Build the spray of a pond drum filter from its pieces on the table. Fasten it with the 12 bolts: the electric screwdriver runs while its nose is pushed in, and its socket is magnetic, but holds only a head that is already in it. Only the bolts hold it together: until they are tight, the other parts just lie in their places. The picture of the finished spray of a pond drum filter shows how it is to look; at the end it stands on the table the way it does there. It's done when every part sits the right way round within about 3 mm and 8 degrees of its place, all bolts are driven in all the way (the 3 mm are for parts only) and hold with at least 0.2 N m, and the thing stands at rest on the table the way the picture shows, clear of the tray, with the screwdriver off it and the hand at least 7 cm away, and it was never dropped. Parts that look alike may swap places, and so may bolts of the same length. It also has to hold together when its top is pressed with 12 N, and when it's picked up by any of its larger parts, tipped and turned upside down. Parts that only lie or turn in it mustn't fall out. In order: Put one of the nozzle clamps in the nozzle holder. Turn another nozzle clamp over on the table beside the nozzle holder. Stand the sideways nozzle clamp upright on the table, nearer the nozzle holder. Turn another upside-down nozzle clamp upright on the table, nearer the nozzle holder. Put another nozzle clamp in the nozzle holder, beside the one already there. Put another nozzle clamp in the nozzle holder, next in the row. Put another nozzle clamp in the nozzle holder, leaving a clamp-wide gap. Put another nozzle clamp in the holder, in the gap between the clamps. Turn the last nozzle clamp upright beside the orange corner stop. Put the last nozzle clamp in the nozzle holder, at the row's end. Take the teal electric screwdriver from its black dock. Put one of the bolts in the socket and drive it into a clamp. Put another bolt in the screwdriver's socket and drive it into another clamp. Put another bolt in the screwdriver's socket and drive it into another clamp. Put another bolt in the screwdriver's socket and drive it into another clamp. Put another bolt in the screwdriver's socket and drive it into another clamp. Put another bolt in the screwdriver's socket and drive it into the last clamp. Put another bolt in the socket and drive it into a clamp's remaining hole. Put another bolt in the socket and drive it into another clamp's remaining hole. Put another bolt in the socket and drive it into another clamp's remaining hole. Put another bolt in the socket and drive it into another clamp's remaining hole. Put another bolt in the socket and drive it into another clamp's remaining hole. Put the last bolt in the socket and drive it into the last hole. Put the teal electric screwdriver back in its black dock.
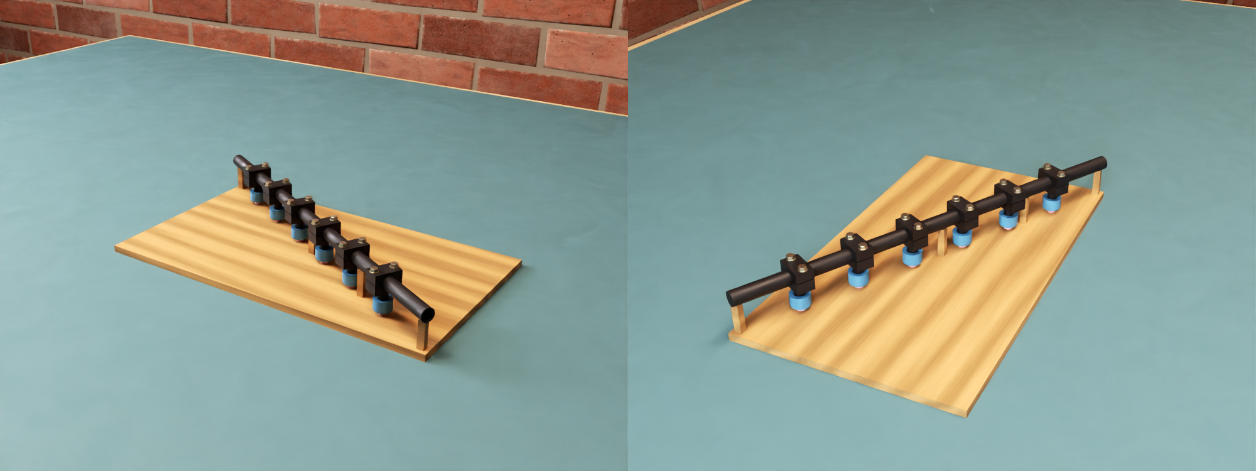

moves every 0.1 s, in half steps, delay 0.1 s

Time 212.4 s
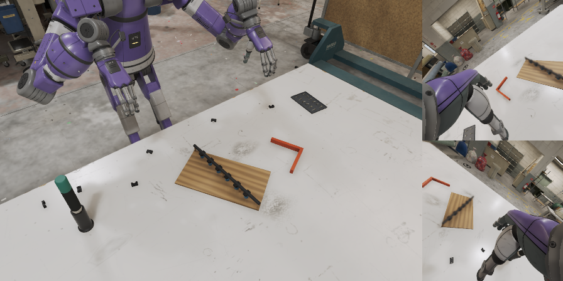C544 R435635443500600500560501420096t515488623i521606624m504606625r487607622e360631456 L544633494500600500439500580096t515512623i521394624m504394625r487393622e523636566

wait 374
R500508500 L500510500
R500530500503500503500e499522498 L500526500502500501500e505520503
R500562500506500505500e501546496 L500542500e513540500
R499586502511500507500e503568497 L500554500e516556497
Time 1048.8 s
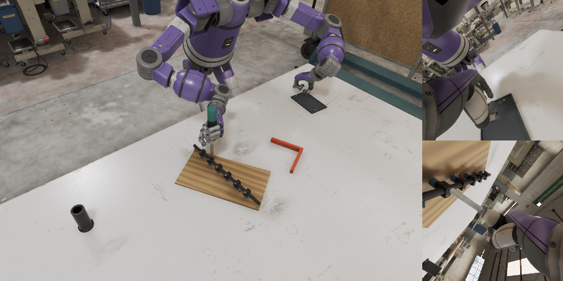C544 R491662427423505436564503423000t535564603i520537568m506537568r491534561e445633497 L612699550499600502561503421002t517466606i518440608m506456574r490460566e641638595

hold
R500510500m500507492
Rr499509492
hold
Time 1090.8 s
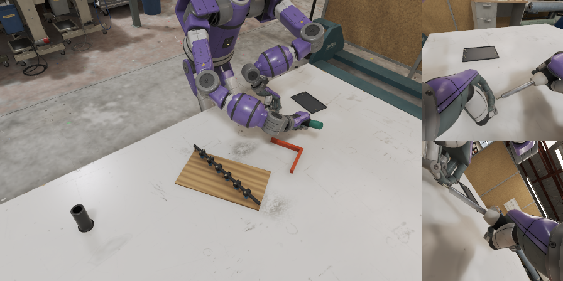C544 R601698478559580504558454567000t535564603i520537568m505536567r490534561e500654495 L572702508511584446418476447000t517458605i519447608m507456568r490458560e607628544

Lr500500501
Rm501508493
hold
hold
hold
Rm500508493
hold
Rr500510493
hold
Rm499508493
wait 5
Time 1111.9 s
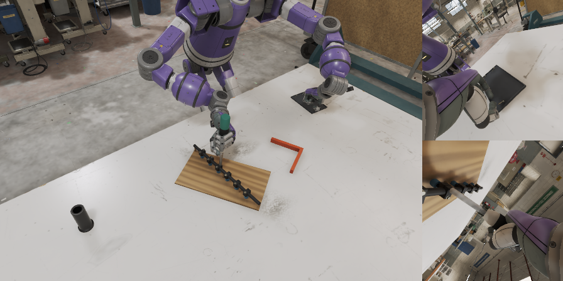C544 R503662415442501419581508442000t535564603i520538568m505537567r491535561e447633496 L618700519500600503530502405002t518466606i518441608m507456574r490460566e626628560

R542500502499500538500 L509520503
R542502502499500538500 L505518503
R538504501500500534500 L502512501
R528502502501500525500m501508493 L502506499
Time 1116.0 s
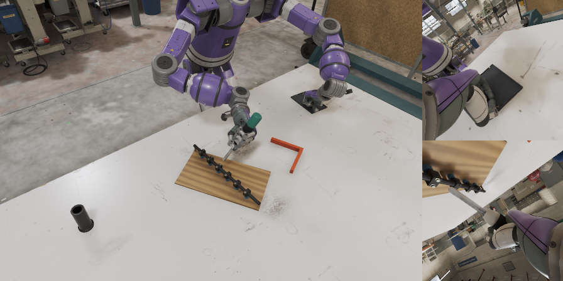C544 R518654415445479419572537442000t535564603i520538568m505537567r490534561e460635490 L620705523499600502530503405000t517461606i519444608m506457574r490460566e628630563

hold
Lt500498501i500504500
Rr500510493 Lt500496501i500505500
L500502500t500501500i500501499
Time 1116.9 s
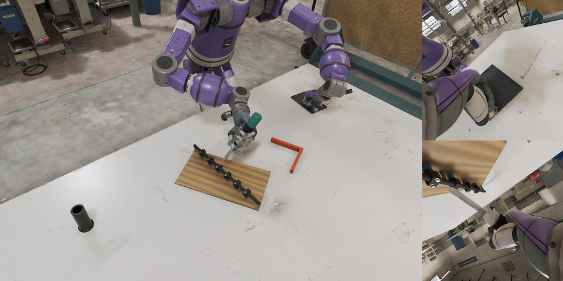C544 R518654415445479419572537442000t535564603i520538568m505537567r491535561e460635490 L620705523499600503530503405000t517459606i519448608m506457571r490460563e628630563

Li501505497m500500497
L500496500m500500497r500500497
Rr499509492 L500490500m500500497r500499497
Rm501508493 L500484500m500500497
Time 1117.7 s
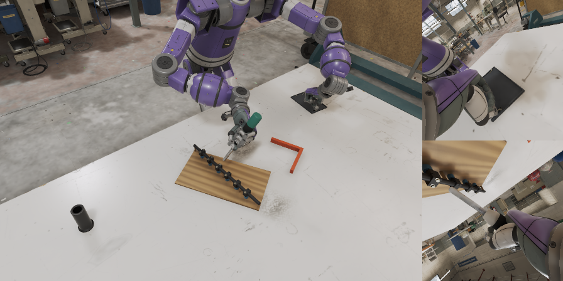C544 R518654415445479419572537442000t535564603i520538568m506537567r491534560e460635490 L620701523499600503530503405000t517459606i519448608m506456564r490458557e629629564

Lm500499499
hold
Rm499508493
hold
L498498501i501504497m500500501
L491496499t501499499i500500499m500502503r500501503
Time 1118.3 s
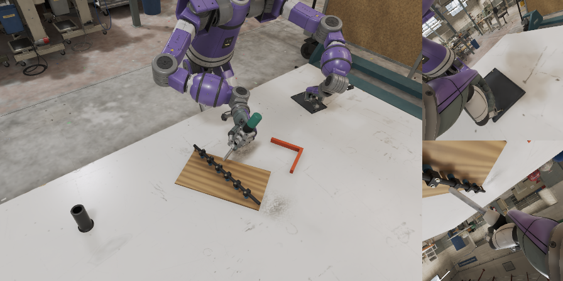C544 R518655415445479419572537442000t535564603i520538568m505537567r491534561e460635490 L620700523499600503530503405000t517459606i519448608m506455562r490457556e629628564

L486494496t500505500i499495499m500502508r500501506
L486494494t500508501i499493500m500501506r500502509
L488494495m500500504r500502507
L493498498m500500502r500501504
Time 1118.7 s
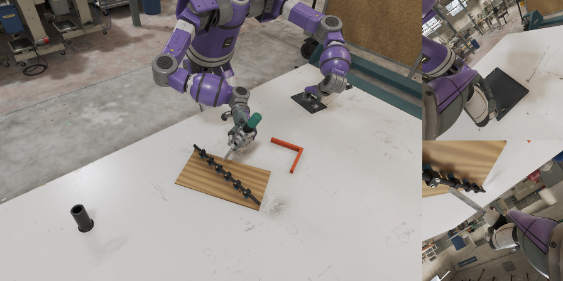C544 R518655415445479419572537442000t535564603i520538568m505537567r491534561e460635490 L617699522499600503530503405000t517463606i519443607m506457569r490459562e629628563

Rm500508493 L498500499m500500502
Lm500500502
Lm500500502
Lm500500502
Lm500500502
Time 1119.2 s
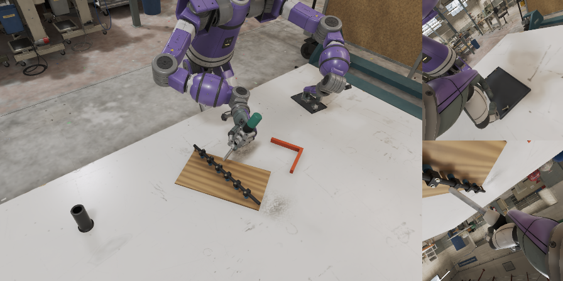C544 R518655415445479419572537442000t535564603i520538568m505537567r491534561e460635490 L616699522499600503530503405003t517467607i518440608m506457573r490460566e629628563

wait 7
Rm501508493
hold
hold
Rm500508493
hold
hold
hold
hold
hold
Rm499508493
hold
hold
hold
L501500496
L503500491
Rm500508493 L505500488
L504500486
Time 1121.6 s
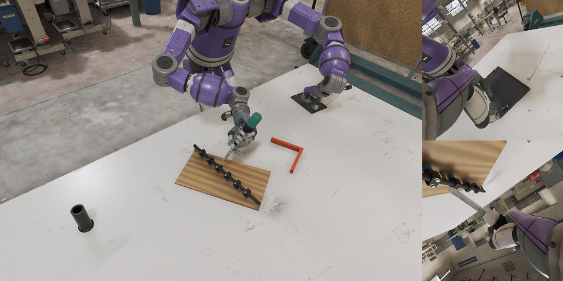C544 R518654415445479419572537442000t535564603i520538568m505537567r491534561e460635490 L617699521499600503530503405003t517467607i518440608m506457574r490460566e628628562

L505500488
L503500491499500498500
hold
hold
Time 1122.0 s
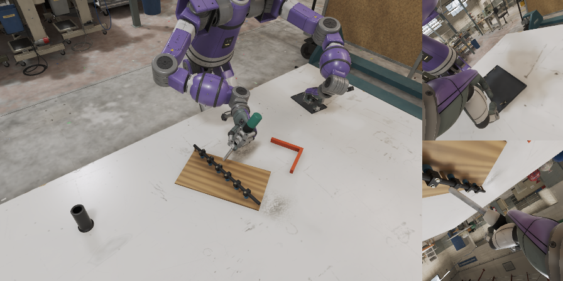C544 R518655415445480419572537442000t535564603i520538568m505537567r491534561e460635490 L618699519499600503530503405003t517467607i518440608m506457574r490460566e626628560

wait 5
L500500500
Rm501508493
hold
hold
hold
hold
Rm500508493 L504504501500498500500t500499500
L509508501
L514514504500496500500
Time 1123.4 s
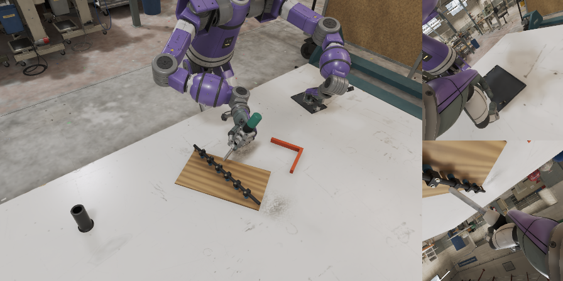C544 R518655415445479419572537442000t535564603i520538568m506537567r491534561e460635490 L618699518500600503530503405003t517466607i518440608m506457574r490460566e626628560

Rm499508493 L514520506500494500500
L512522505
L507518502
L501512502
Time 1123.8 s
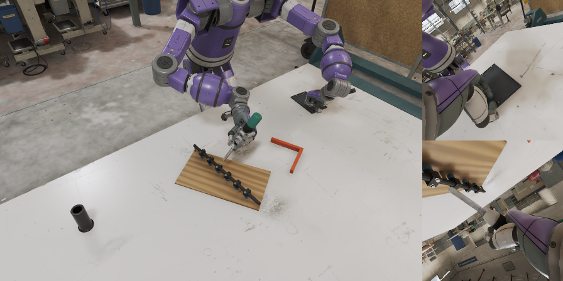C544 R518655415446479419572537442000t535564603i520538568m505537567r491534561e460635490 L621703519500600503533503406002t517466607i518440608m506457574r490460566e626631560

L499508502
hold
hold
hold
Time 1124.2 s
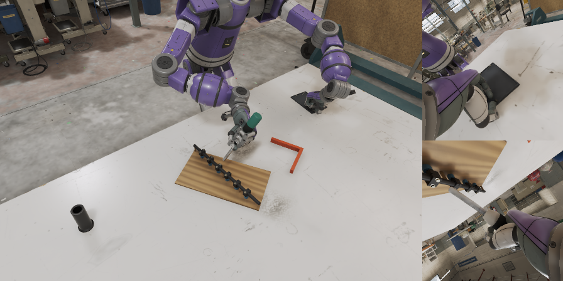C544 R518654415445479419572537442000t535564603i520538568m505537567r491534561e460635490 L621704519500600502533502406002t517466606i518440608m506457574r490460566e625631560

hold
hold
Lt500501501
hold
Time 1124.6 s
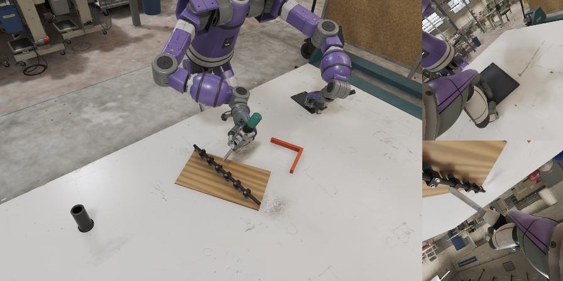C544 R518655415445479419572537442000t535564603i520538568m505537567r491534561e460635490 L621704519500600502533502406002t517465606i518440608m506457574r490460566e625631560

Rm500508493
hold
L500502500
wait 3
Rm501508494
Lt500501502
hold
Rm500508493 Li500502500
Lt501500500
Lt501497498i501504498m500500498r500500498
Lt501495497i501505497m500500497r500500497
Lt500495498i501504498m500500497r500500497
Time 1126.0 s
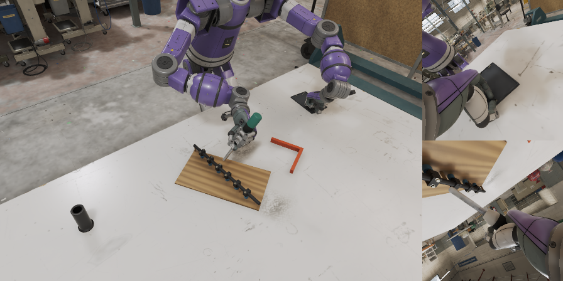C544 R518655415445479419572537442000t535564603i520538568m506537567r491534561e460635490 L621705519500600503533502406000t518464605i519443607m507457573r490460565e625631560

Ri500509489 Lm500500497r500500497
Rm499508493r498510493 Lt499503503i499499503m500499503r500500503
L497500505t499504502i499498502
L496502507t500500501i500502500m500500502r500500502
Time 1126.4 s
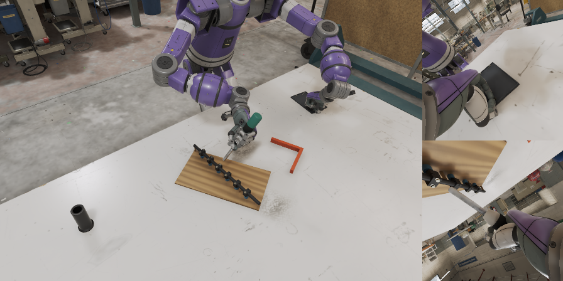C544 R518654415445479419572537442000t535564603i519538568m505537567r490535561e460635490 L621705519500600503533503406000t518461605i519445607m507457572r490460564e625632560

L497504509t500500501i500499500m500500501r500500501
Rr500510493 L497504511t500500502
Ri501508489 L497504511
L497502509
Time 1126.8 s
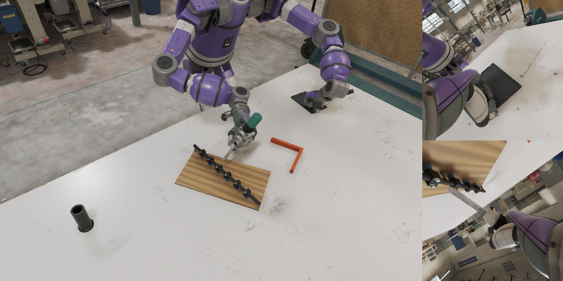C544 R518654415446479419572537442000t535564603i519538568m505537567r490535561e460635490 L620705521500600503533502406000t518461606i519444608m507456574r490460566e627632562

L496502507
Rm501508493 Lt500501501
Ri502508489
Lt500499500i500501500
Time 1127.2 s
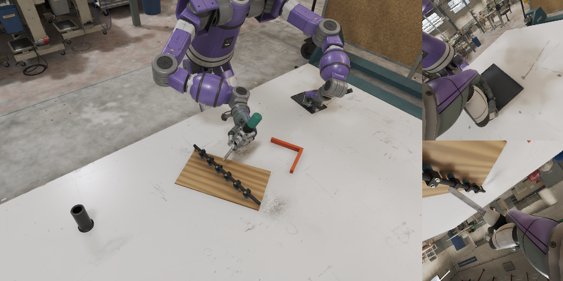C544 R518654415446479419572537442000t535564603i520538568m506537567r490535561e460635490 L620705523500600503533502406000t518462607i519444608m507456574r490460566e628632563

Lt500495500i500505500
hold
Lt500500499i500501500
Rr499509492 Lt500498498i500502498m500500499r500500499
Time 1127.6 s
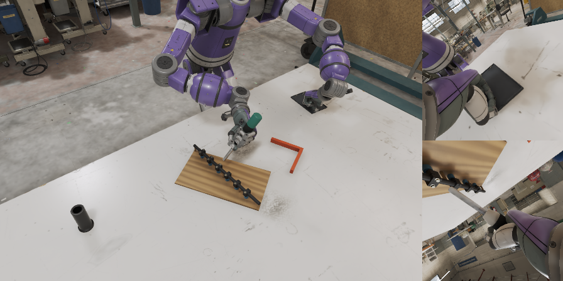C544 R518654415445479419572537442000t535564603i520538568m506537567r490535561e460635490 L620705523500600503533503406000t517459607i519446608m507456574r490460566e628632563

Lt501497497i501503497m500500497r500500497
Lt501495498i501504498
Ri501508489m499508493 Lt501495498m500500497r500500497
Li501505498m500500497r500500497
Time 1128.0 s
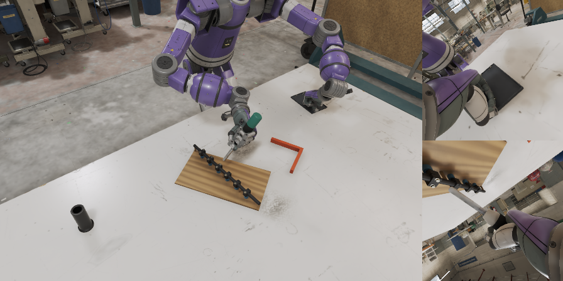C544 R518654415445479419572537442000t535564603i520537568m506537567r490534560e460635490 L620705523500600503533503406000t518459606i519446608m507456571r490460563e628632563

L502496499m500500497
L502492499m500500497r500500497
L500486500t500497499i500503498m500500497
Ri500509489 L499482502t500497498m500500497r500499498
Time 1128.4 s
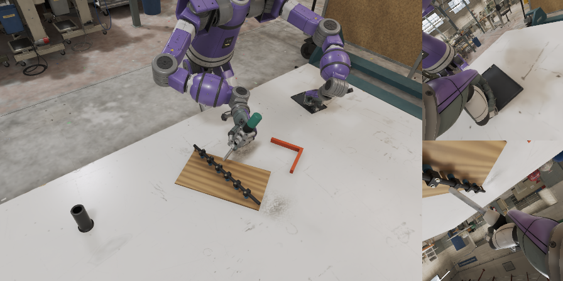C544 R518655415445479419572537442000t535564603i520537568m505537567r490534560e460635490 L620704523500600503533503406000t518459606i519447608m507456567r490460560e628631563

L501482502t500496498i500504497r500499498
L501482502t501495498i501505497m500499498
Rr500510493 L501486502r500499498
Lm500499498
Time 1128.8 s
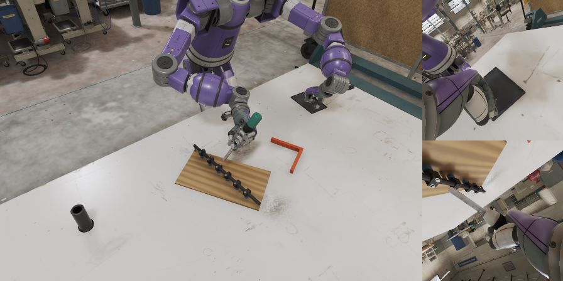C544 R518655415446479419572537442000t535564603i519538568m505537567r490534560e460635490 L620700523500600503533503406000t518459606i519447608m507456564r490459557e629630564

Lr500499499
Ri501508489m501508493 Lr500499499
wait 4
Ri501508489
hold
Rm499508493r499510493
hold
hold
hold
L500498500i501506496
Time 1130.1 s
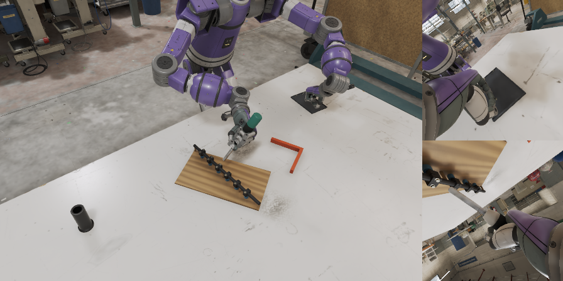C544 R518655415445479419572537442000t535564603i520538568m505537567r491535561e460635490 L620700523500600503533503406000t518459606i519446608m507455563r490457556e629629564

L499496498
L499492496498502499500
Ri502508489 L500492494497506497500
L499490490494512495500
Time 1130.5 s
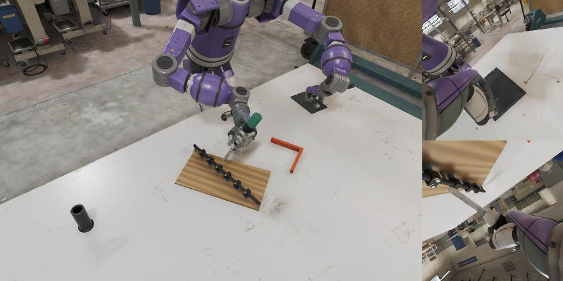C544 R518655415445479419572537442000t535564603i520538568m505537567r491535561e460635490 L620699522500600502532501405000t518459606i519446608m507455563r490457556e629629564

Rm500508493 L498492488489516493500
R504500501502498499500 L499494484486518490500
R509502503506496498500 L500496481486520490500
R521506506511494496500 L498498480484522490500
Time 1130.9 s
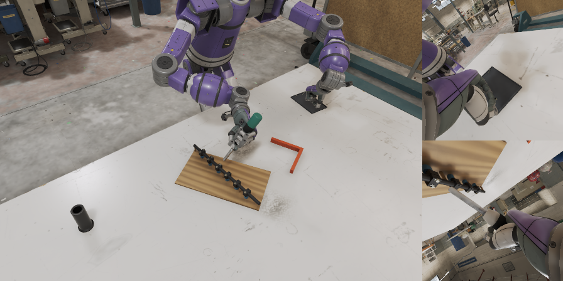C544 R519655415446480418573538443000t535564603i520537568m505537567r491535561e460635490 L620697519506600494521492402000t518459606i519447608m507455563r490457556e630627564

R532510509516492497500i501509489 L498500480484522490500e501484498
R546514513522488495500 L500500479484524488500
R555518517527484494500m501508493 L500498479484524488500
R564522518533482490500 L499498482484524488500
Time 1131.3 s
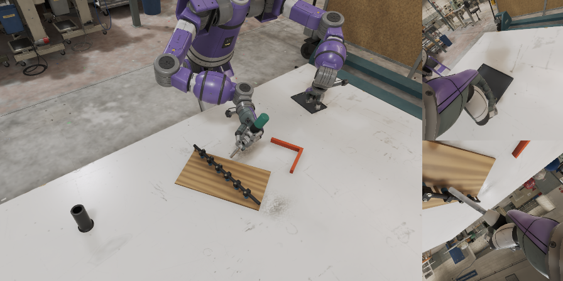C544 R527658417452492413577543453000t535564603i520538568m505537567r491535561e462635489 L620697514512597481503480402000t518459606i519447608m507455563r490457556e630624564

R566522517533482490500 L499498482484522488500
R568522517533482492500 L498500480486522488500
R566522517535482491500i501509489 L498500480486522490500
R564520518535480491500r499509492 L491498484484522490500t500496498
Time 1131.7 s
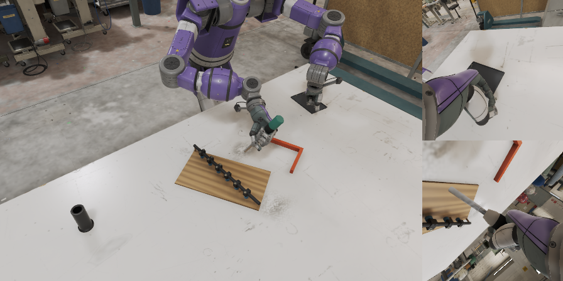C544 R541664420463515408585546474000t535564603i520538568m506537567r491535561e467635488 L619697509516593468484470406000t518459606i519447608m507455563r490457556e631622564

R565522520535480491500m499508493e528488489 L482498489484524488500
R563520521533482490500 L469500493484524488500
R564522524533482490500i500509489 L456500495484522490500
R562522531533480492500 L447498497484522490500
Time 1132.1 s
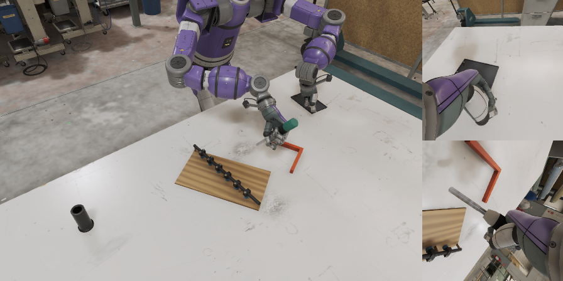C544 R556670424477539411589545497000t535564603i520538568m505537567r490534560e474634486 L614696506516588455466462414000t518459606i519447608m507455563r490457556e631622565

R560522538533480492500 L442498503484522488500e490496486
R557522549535482491500 L439500504484522488500
R554524559535482491500 L438498502486524490500
R553524563533480492500 L438500502486524490500
